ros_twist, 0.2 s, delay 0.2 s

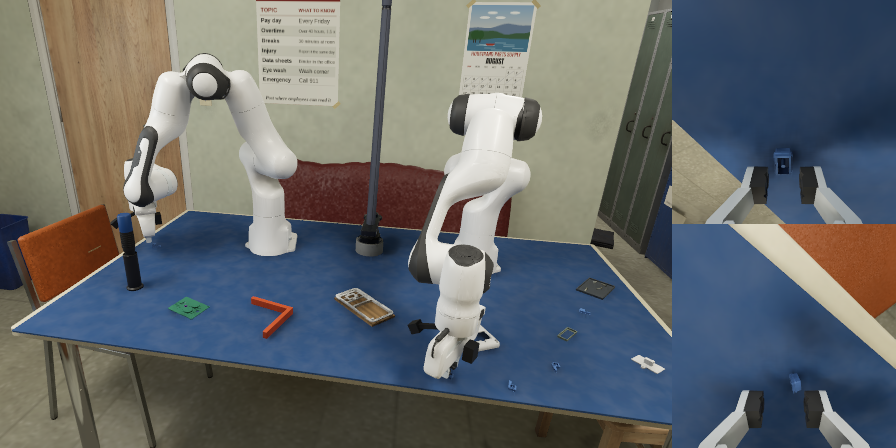R 169 -776 51, 0 0 -100, -79 -61 0, 30. L 639 250 25, 0 0 -100, -88 48 0, 23. Camera 1489 128 681, -92 -16 -36, -18 98 2

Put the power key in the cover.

right_twist: {linear: {x: 0.000, y: 0.000, z: 0.000}, angular: {x: 0.00, y: 0.00, z: 0.00}}
right_gripper: {position: 0.030}
left_twist: {linear: {x: -0.002, y: -0.001, z: -0.009}, angular: {x: 0.00, y: 0.00, z: 0.00}}
left_gripper: {position: 0.023}
